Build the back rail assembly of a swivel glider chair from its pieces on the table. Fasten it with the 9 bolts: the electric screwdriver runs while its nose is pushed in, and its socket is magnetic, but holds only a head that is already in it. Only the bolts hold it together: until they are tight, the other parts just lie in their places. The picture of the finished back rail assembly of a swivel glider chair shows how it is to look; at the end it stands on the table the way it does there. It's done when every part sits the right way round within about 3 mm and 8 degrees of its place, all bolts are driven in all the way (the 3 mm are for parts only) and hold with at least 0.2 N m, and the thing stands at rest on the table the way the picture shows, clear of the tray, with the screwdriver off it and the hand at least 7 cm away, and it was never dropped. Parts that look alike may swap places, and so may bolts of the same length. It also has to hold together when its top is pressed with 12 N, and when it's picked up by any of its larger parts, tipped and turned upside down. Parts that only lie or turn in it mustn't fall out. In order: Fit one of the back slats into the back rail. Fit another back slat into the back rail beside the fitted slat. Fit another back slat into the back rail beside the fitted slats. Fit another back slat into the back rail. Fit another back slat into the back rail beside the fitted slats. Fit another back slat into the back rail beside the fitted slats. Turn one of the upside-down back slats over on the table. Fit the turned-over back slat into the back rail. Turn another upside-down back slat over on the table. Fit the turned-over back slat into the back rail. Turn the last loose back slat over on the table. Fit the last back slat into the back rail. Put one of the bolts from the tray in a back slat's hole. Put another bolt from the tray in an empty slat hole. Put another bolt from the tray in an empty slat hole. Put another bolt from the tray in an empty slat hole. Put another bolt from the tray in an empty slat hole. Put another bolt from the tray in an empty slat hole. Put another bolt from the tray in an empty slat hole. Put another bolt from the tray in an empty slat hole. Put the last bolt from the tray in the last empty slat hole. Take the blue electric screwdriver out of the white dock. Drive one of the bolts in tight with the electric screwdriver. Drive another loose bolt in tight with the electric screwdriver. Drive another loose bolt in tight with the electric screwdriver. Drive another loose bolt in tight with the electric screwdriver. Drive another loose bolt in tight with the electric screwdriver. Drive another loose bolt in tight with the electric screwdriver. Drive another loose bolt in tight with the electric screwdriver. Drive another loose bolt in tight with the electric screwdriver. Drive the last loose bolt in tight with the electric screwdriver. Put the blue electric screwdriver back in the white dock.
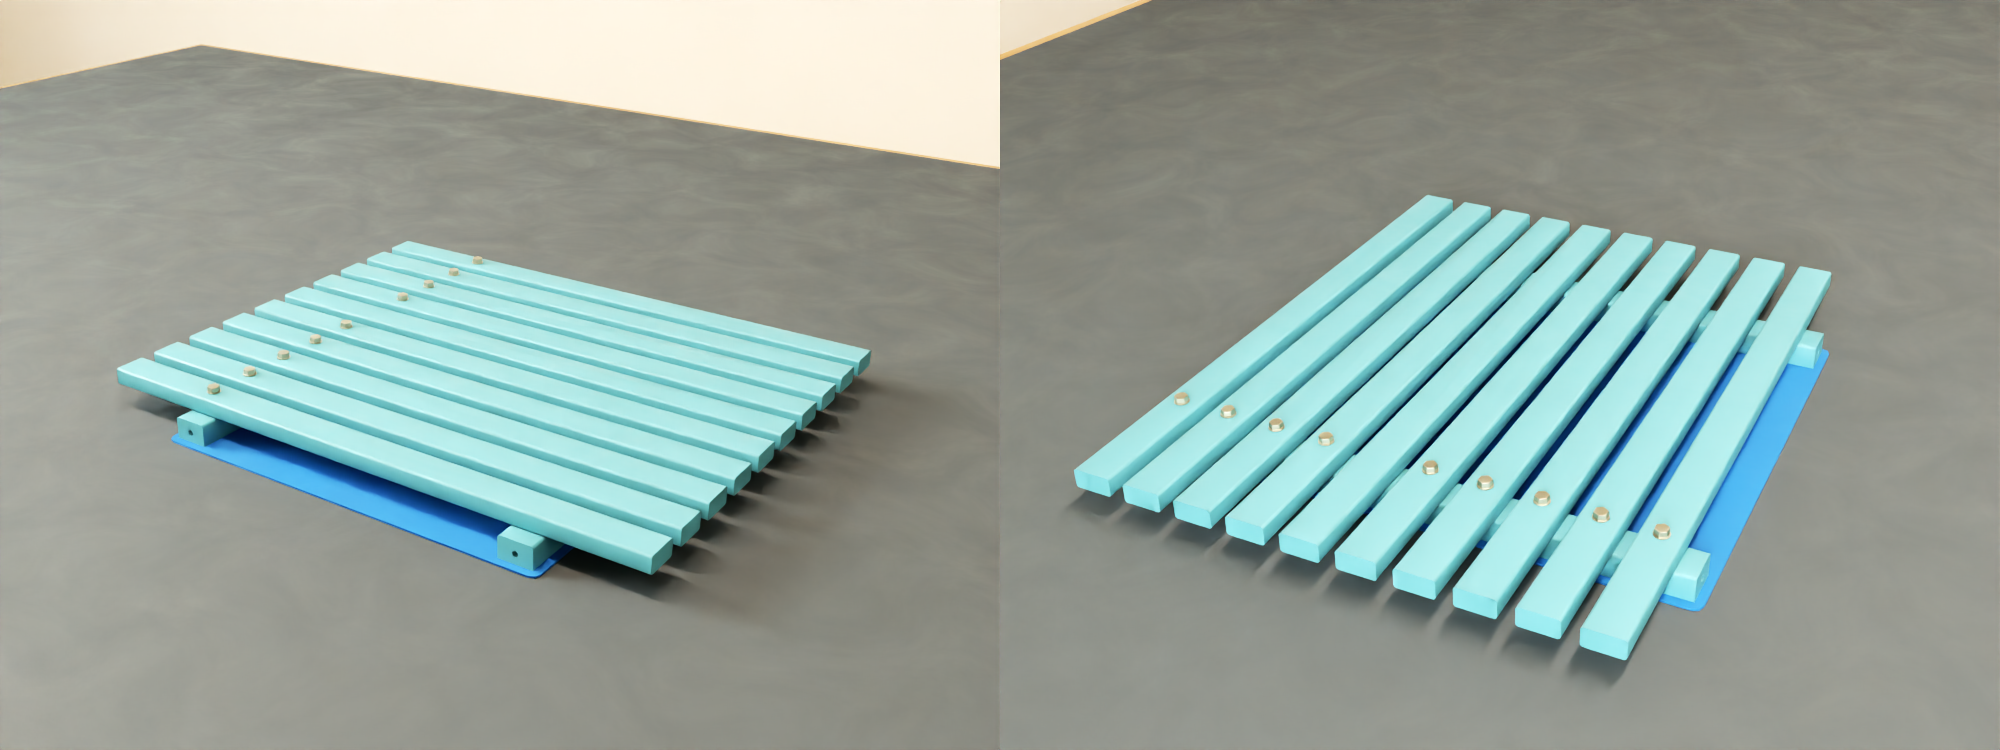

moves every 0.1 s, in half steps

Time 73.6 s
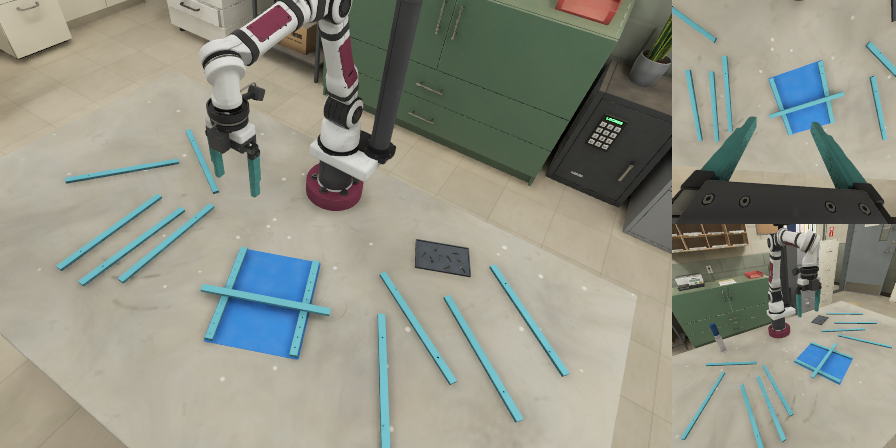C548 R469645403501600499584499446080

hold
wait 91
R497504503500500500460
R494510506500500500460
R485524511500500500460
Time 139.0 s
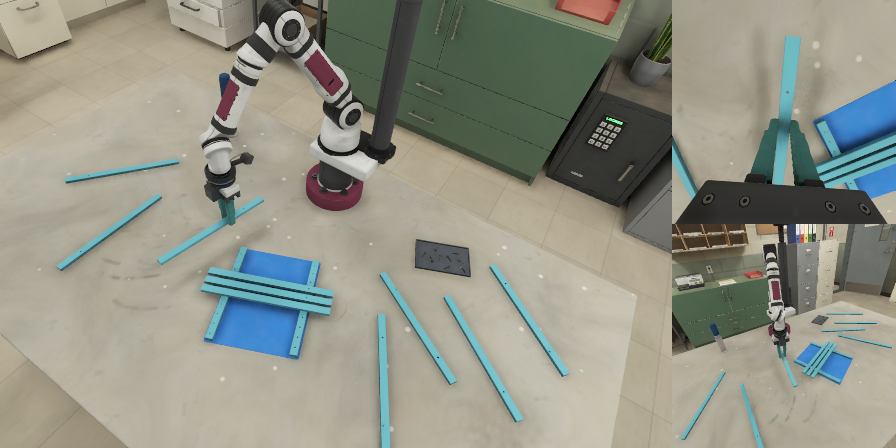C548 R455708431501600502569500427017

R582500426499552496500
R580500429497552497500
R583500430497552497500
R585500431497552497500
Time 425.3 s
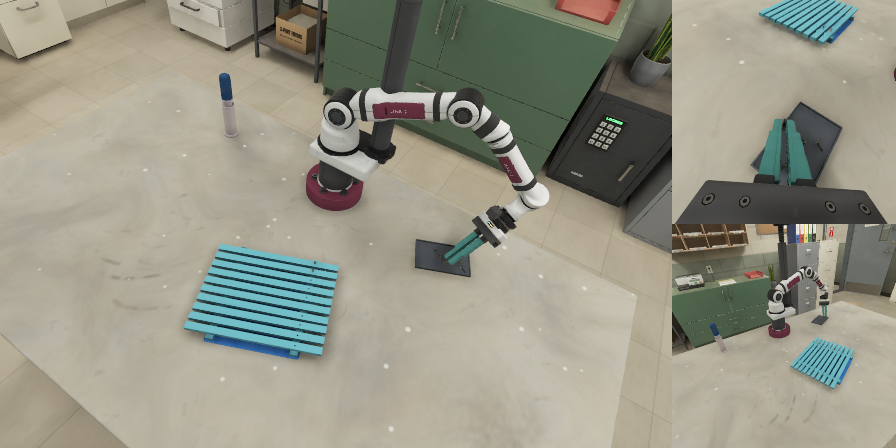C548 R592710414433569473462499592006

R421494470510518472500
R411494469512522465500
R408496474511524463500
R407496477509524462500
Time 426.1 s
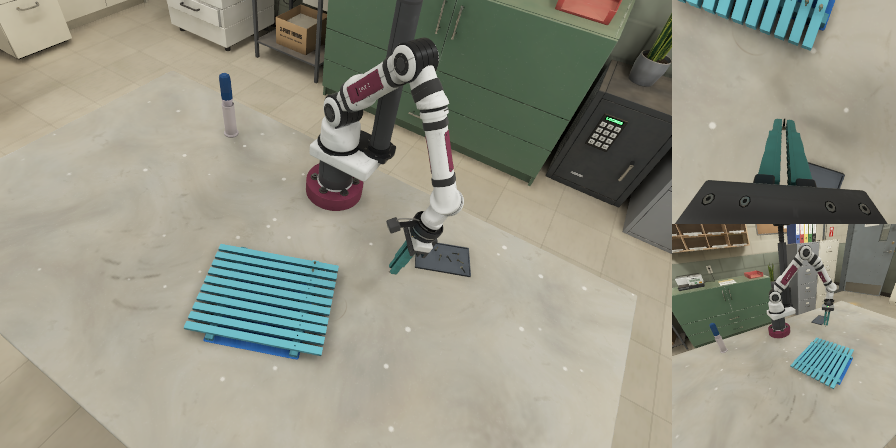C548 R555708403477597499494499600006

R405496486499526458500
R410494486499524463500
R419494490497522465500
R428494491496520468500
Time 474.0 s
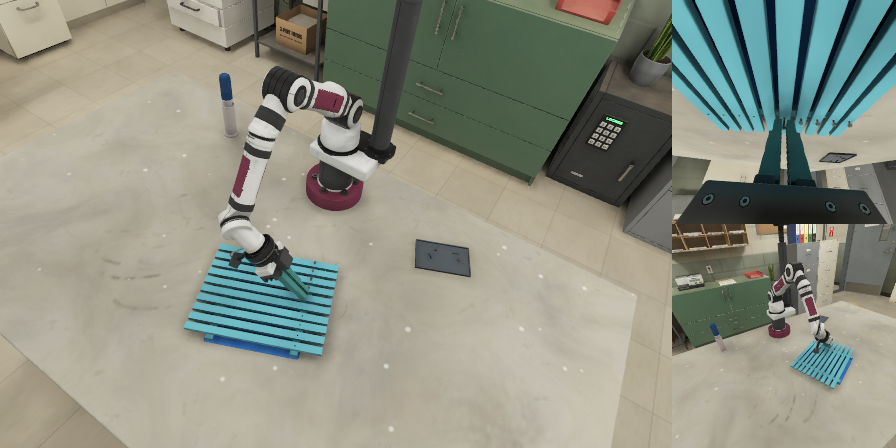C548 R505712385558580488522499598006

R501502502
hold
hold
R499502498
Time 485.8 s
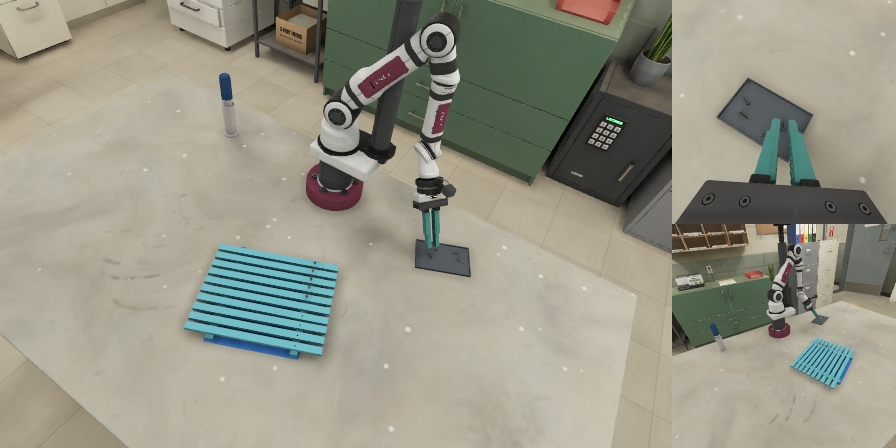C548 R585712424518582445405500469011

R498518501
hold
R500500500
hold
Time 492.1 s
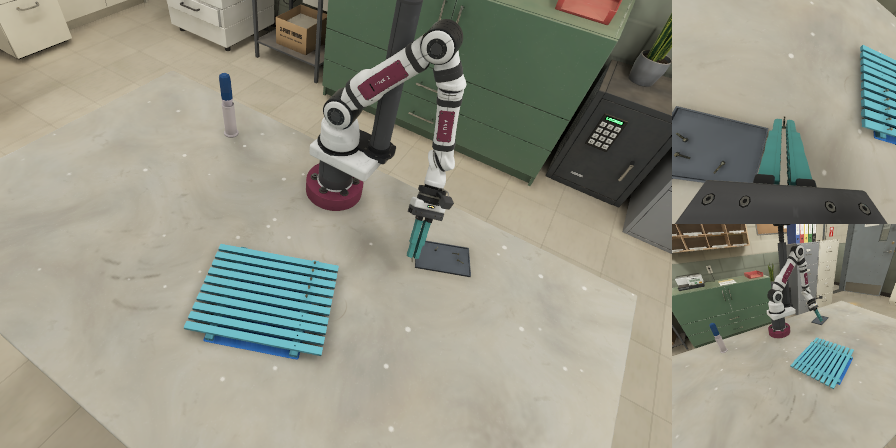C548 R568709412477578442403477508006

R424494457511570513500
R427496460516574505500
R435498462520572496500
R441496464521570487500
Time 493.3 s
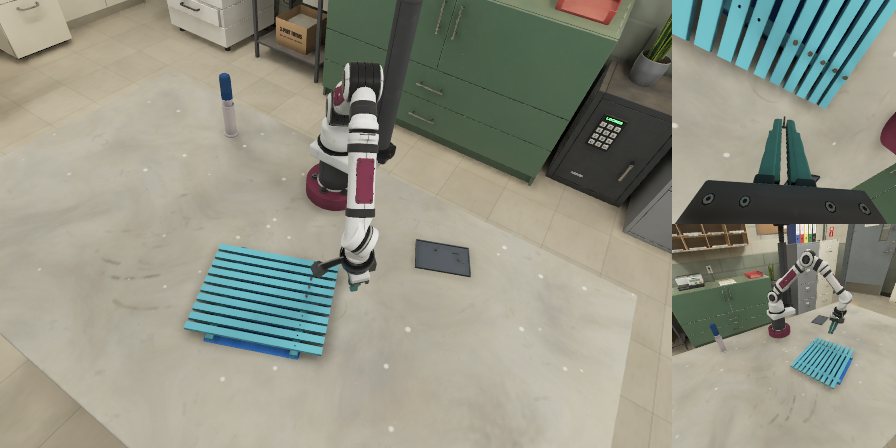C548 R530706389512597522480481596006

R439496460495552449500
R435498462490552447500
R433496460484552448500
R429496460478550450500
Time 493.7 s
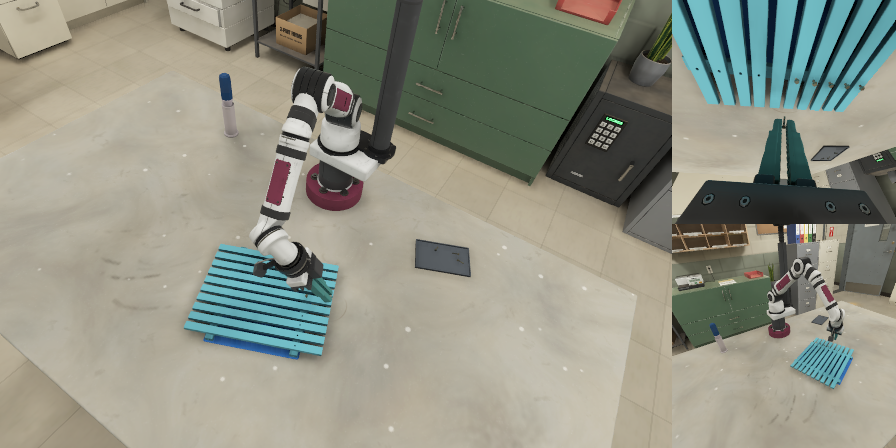C548 R516705380554584501513491599006

R434498462477546459500
R442502468479540467500
R457512478485528480500
R475524487490516488500
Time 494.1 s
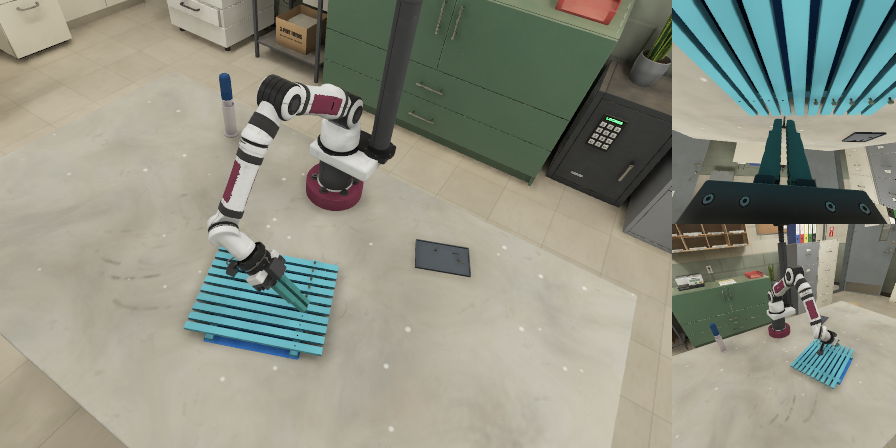C548 R505707373568569474537499593006

R488528495494508495500
R497522499
R502514499
hold
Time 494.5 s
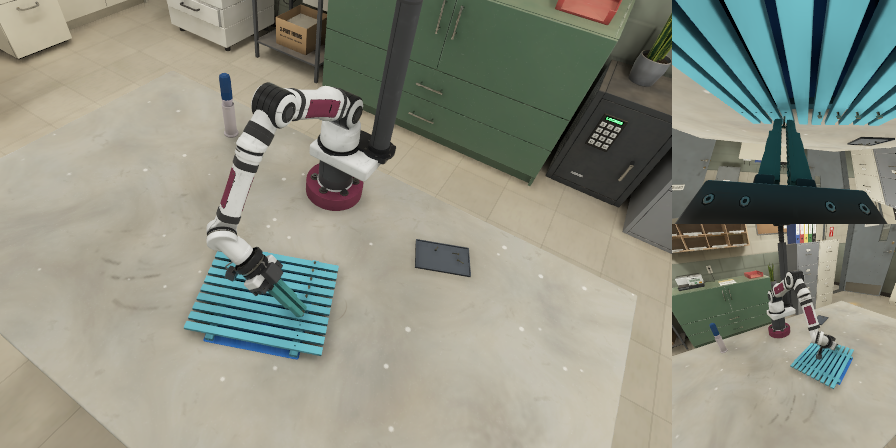C548 R504711373568567472539500592006

hold
R501500502
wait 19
R498502501
R496504501
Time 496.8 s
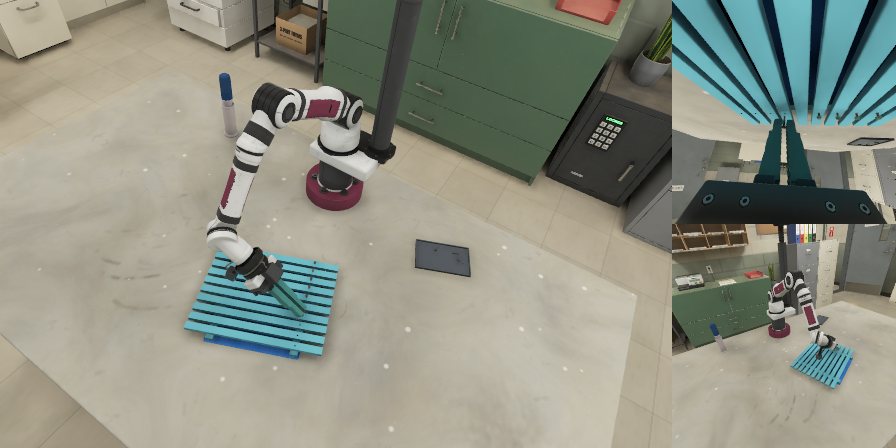C548 R504711373568568472538500592006

R496504501
R498504501
R498504501
hold
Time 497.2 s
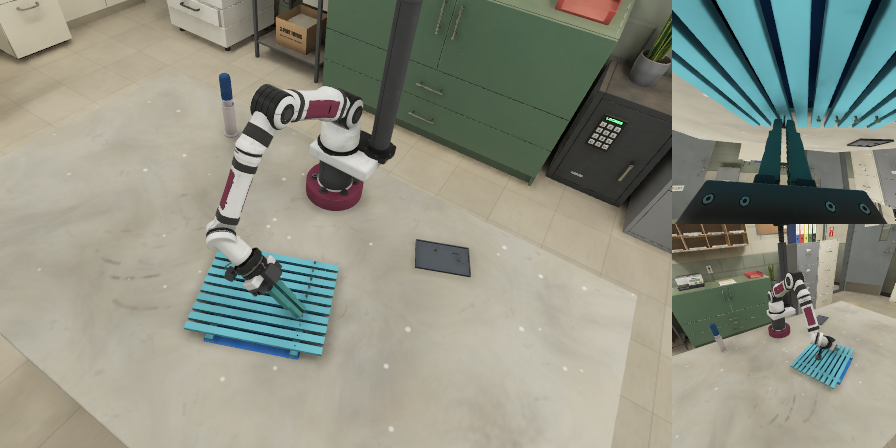C548 R503712373568568472538500592006

R500502500
R500502500
hold
hold
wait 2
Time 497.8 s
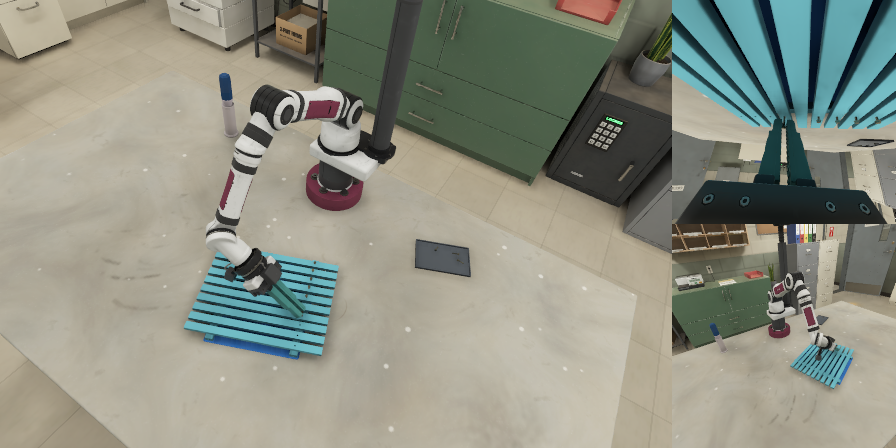C548 R503712373568568472538500592006

hold
R498502501
hold
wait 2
R500504500
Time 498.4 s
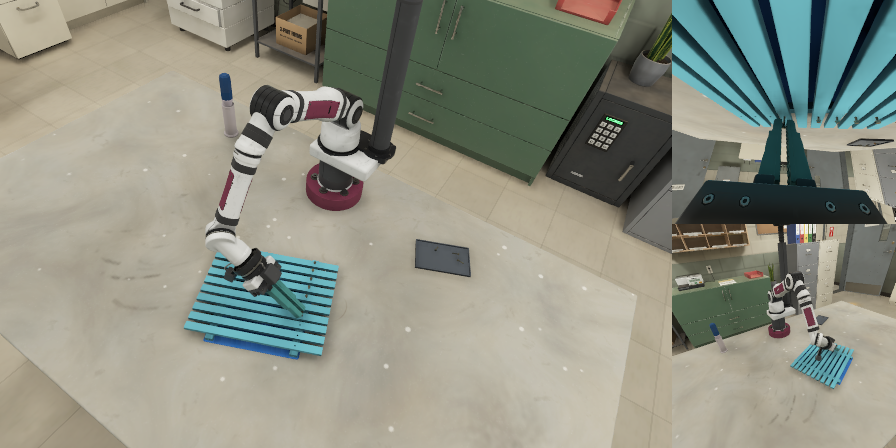C548 R503712373569567472538500592006

hold
R498504501
R498504501
hold
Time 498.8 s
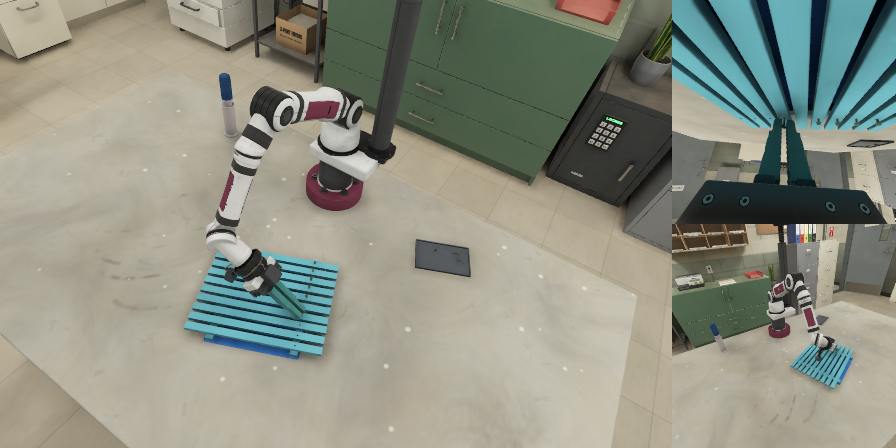C548 R503713373568567472538500592006

hold
R499500503
hold
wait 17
R500500500500500500514
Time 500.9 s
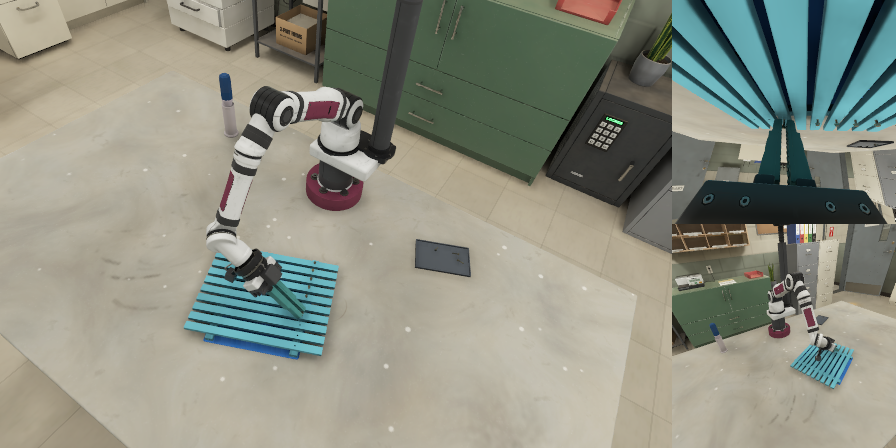C548 R503714374568567472538500592006

R500500500500500500507
hold
hold
hold
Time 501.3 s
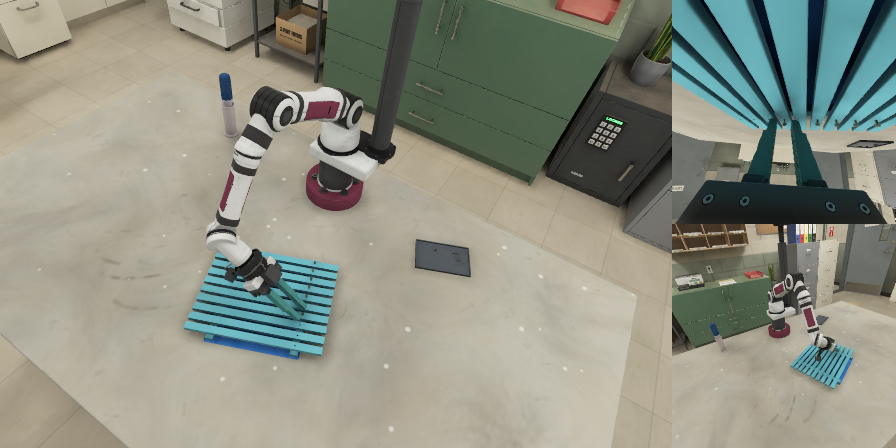C548 R503714374568567472538500592020

hold
hold
hold
hold
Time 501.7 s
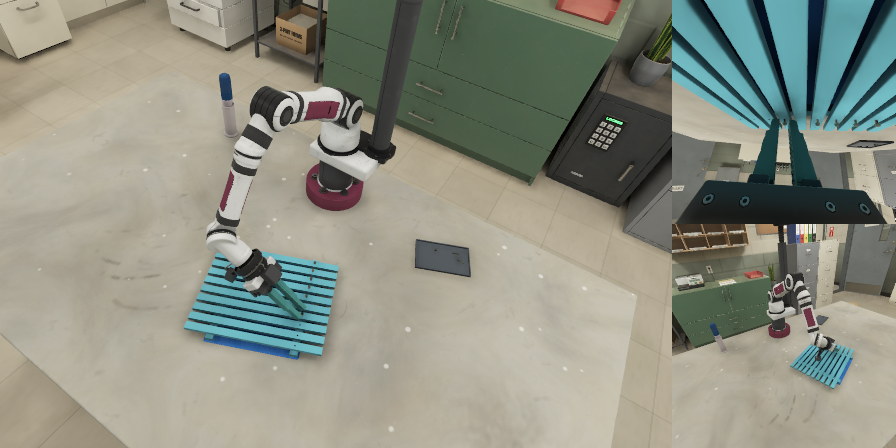C548 R503714374568567472538500592013

hold
hold
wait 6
R498496501
R498486501
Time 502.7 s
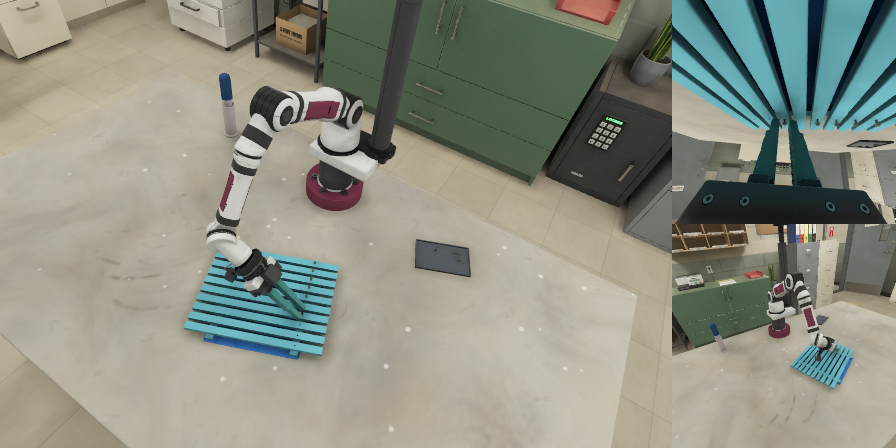C548 R503713374568567472538500592013

R499476503
R503474503504502499500
R515476508511504496500
R535486516522508491500
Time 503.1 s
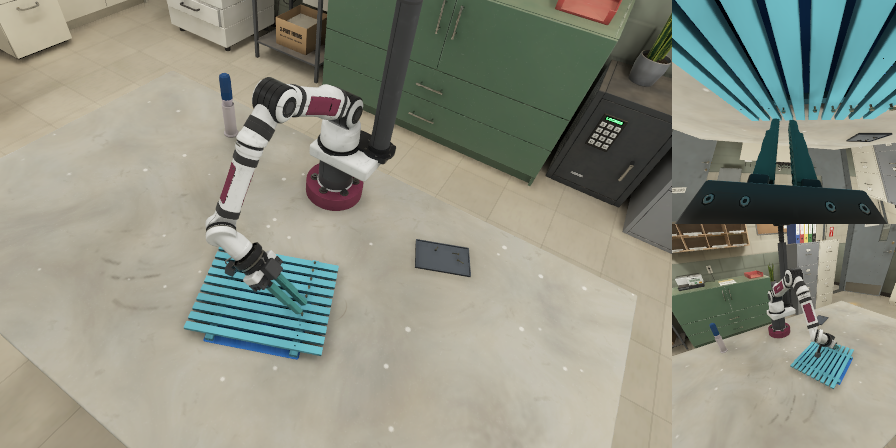C548 R504708375568568473540496592013

R556496524533512485500
R576502535547516483500
R588502541558518484503
R592500546563520487500
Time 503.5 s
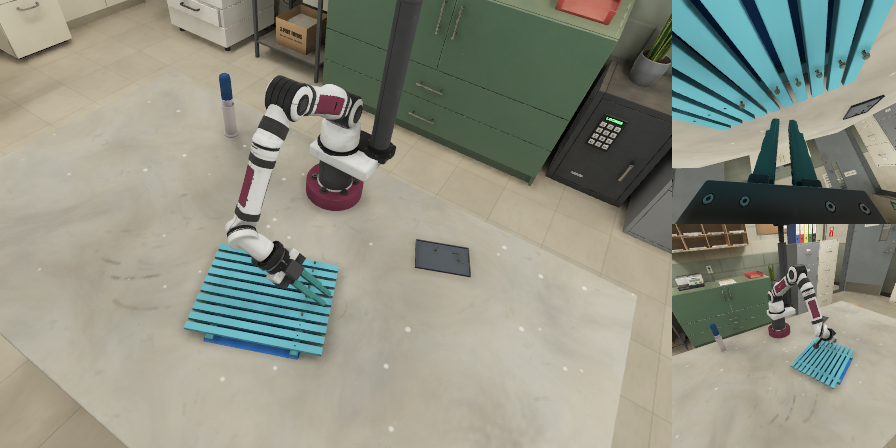C548 R520707381573567487548463579016

R591500551565522488495
R590500553569522493500
R591500555570522497500
R589500556572520502500
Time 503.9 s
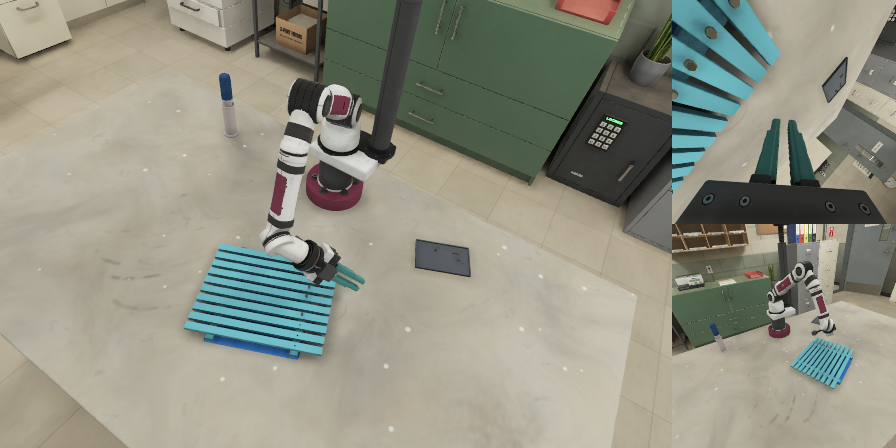C548 R540707392576564507556429542011

R584500555571520507500
R583500556569520514500
R580500554567518519500
R578502555566516523500
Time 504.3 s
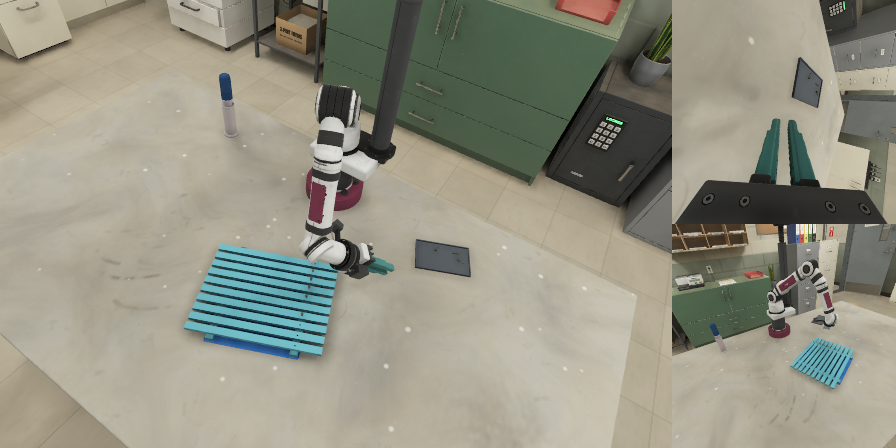C548 R558707403572563529567426494011

R576502556563516526500
R574500556556516533500
R576500556551514536500
R578500555548514539500
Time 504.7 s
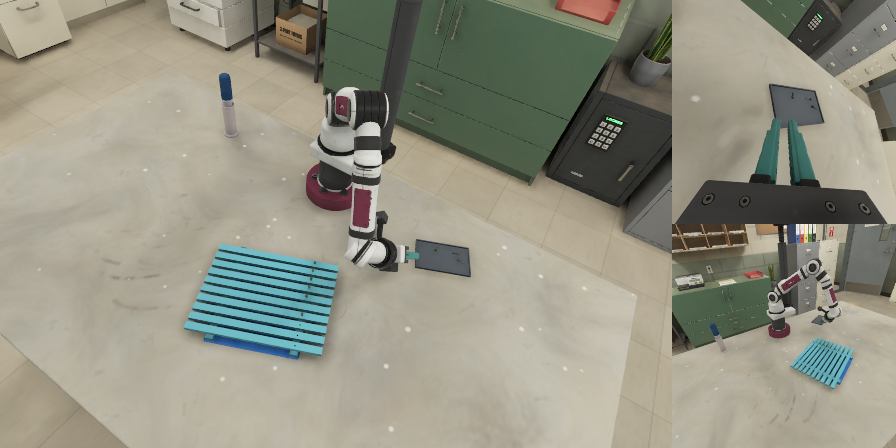C548 R575708415562562548579454459011

R577500551544514541500
R571500547535512539500
R558502538525508534500
R540510527518506524500
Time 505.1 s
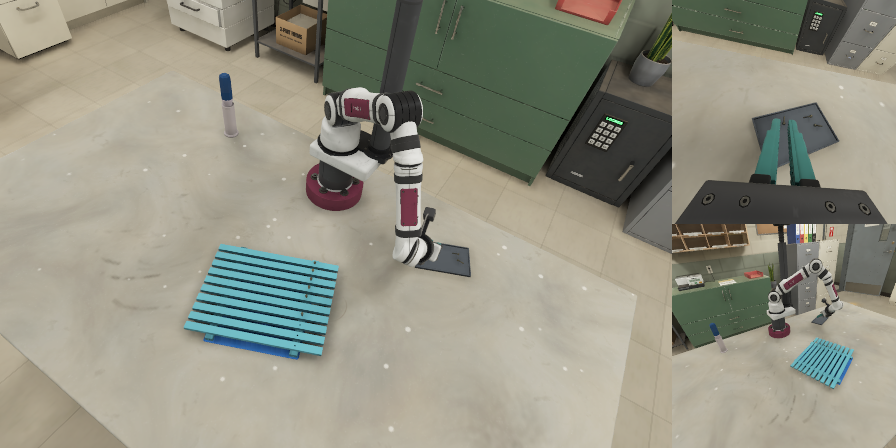C548 R590709425547564561583491444011

R524518517511504513500
R511526507
R503526501500502500500
R500516500
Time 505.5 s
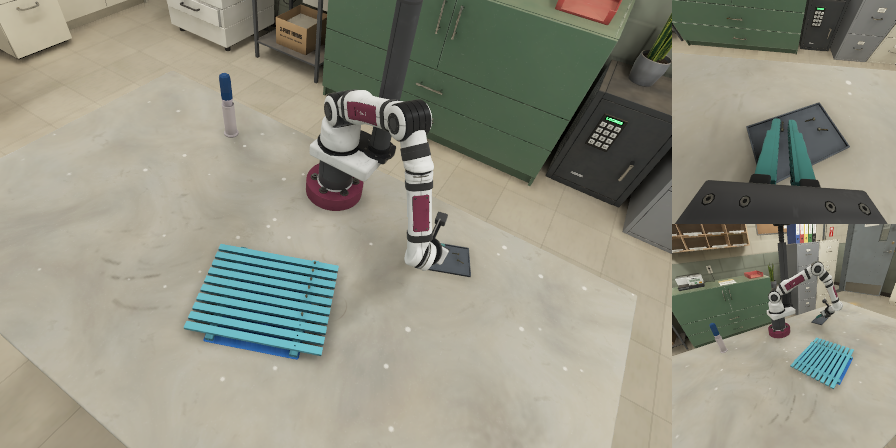C548 R593714427544564563582499443011

hold
hold
hold
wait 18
R501502502
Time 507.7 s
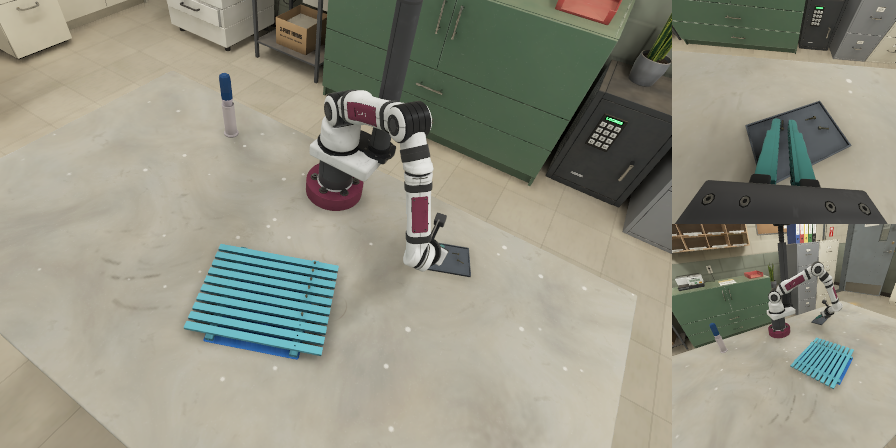C548 R593714427545564562582499442011

R499508504500498500500
R500514506500496500500
R501514504
R503512503500498500500
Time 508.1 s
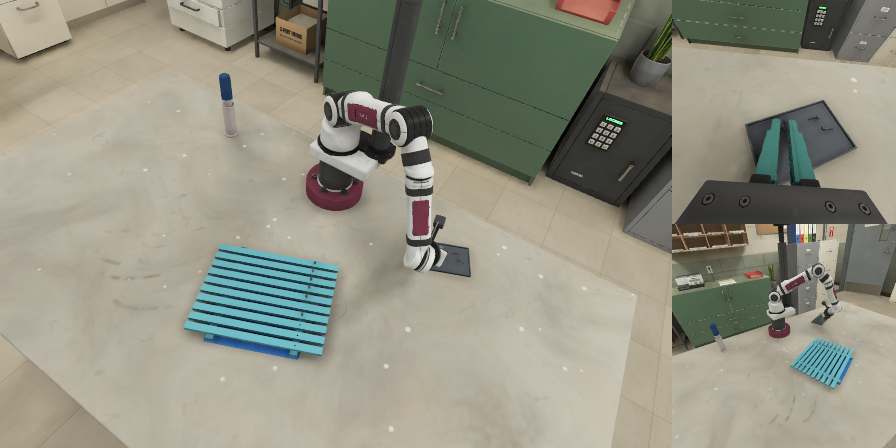C548 R593717428544564563583499444011

R503510503
R503510501
R503508501
R501506502
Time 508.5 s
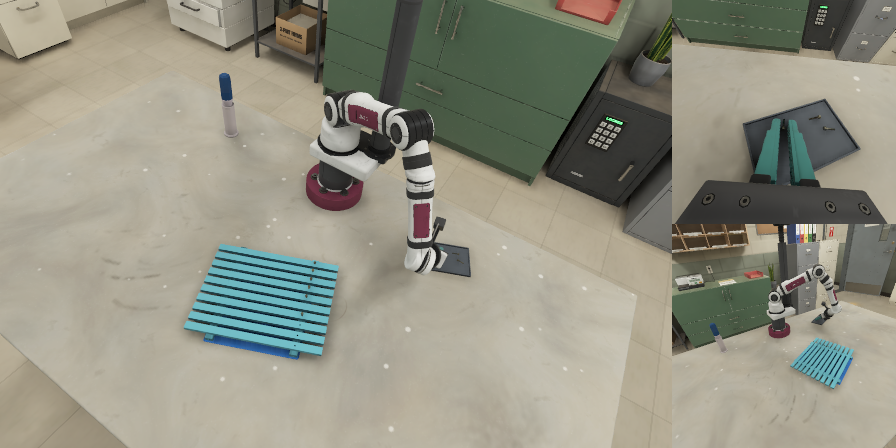C548 R593719429543564564583499444011

hold
hold
R500502500500500500489
hold
hold
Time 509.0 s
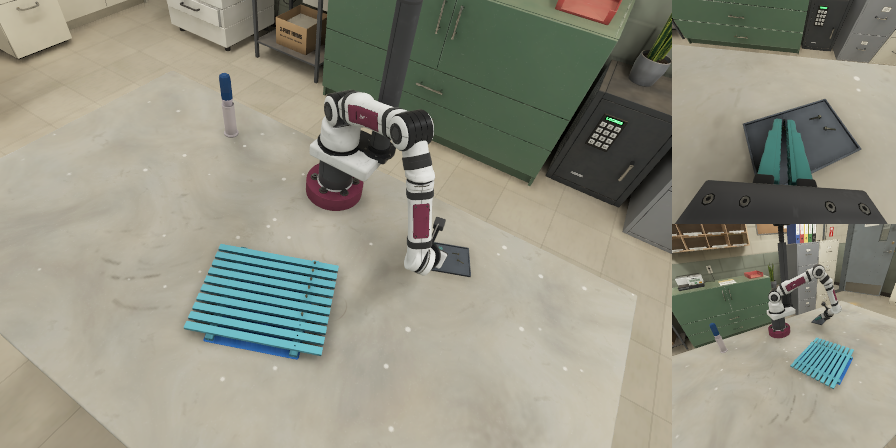C548 R593719429543563564583499444007

hold
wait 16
R500494500
R500480500
R495466497499502503500
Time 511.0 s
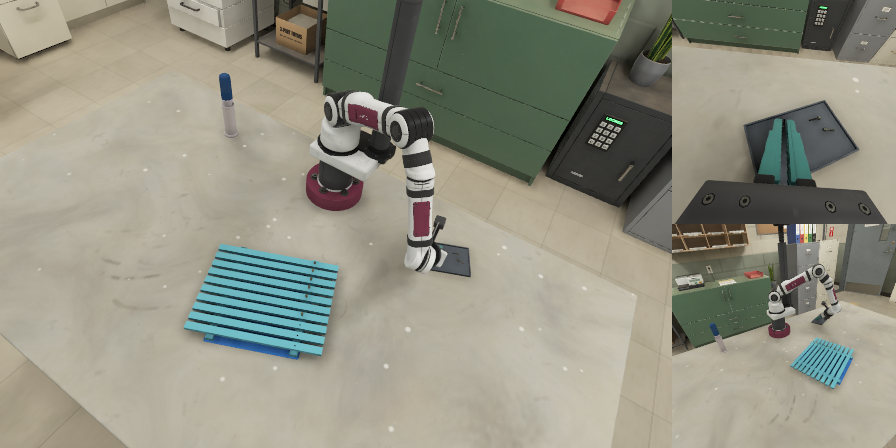C548 R593717429543564564583499444006

R488456489495506504500
R474462477490516509500
R454478462482526516500
R438490448474538525500
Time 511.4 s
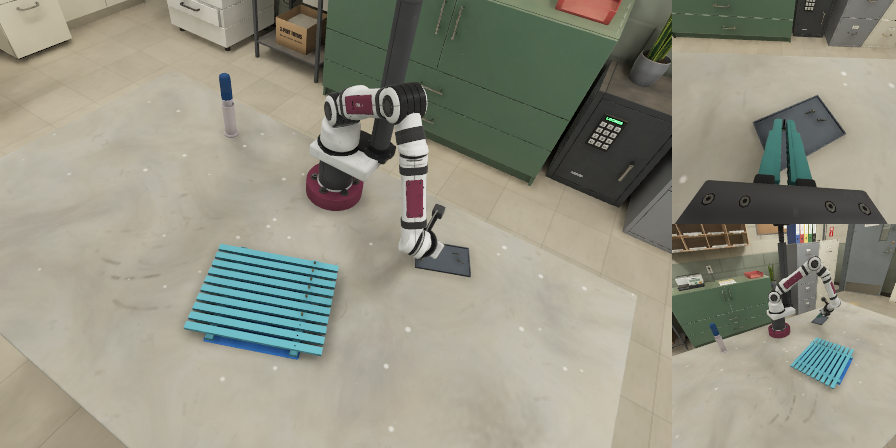C548 R587710424546572552576499435006

R421496437469548535500
R411496431469552541500
R411494430473552542500
R418494433478548543500
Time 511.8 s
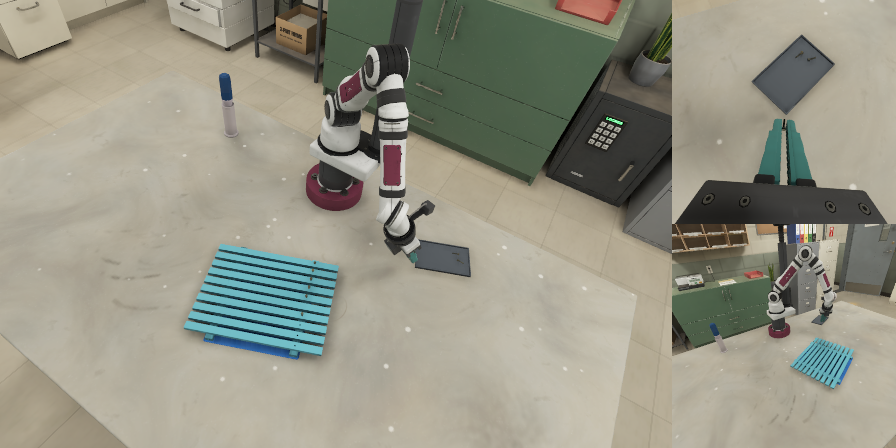C548 R569708409538591519546499411006

R427494441483542539500
R435496445488538535500
R435498447492536534500
R432500444492538536500
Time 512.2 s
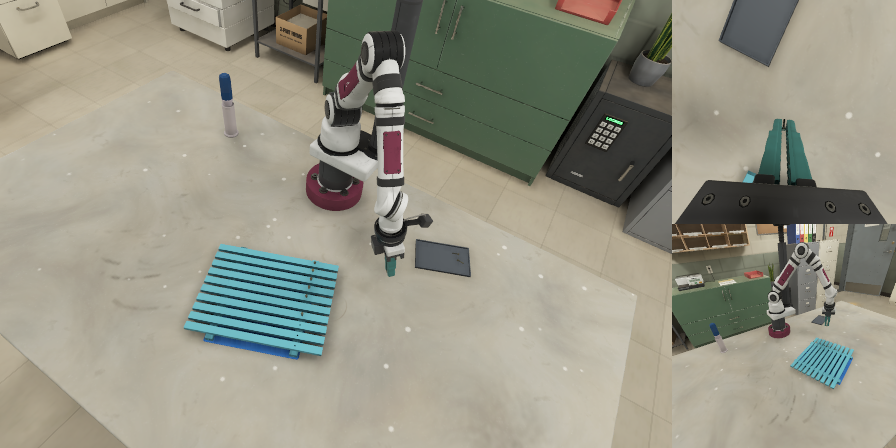C548 R554707397516599503519500402006

R429500441496540539500
R421498435498542540500
R411496431499542542500
R408496433503542543500
